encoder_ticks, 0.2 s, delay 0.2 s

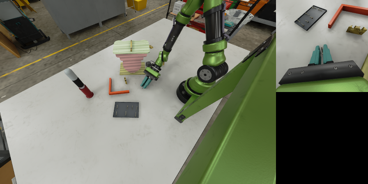R joints 16 33 18 141 69 46 -1, 252 173 779, 0 76 -65, 100 0 0, 13. Camera 28 452 1291, 36 -36 -86, -71 -71 0
2227,2424,2255,3654,2830,2577,2040,13

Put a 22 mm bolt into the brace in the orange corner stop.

2229,2396,2254,3653,2787,2599,2075,13
